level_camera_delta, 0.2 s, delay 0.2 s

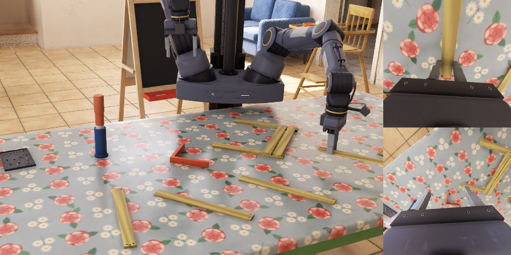R -28 374 1739, 6 100 0, 100 -6 -1, 85. L 474 621 1461, 1 100 0, -51 1 -86, 30. Base. Camera 1446, 1 36 93, 100 -2 0

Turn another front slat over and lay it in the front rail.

R584518496500500450467 L491468508503465499491 B500500500
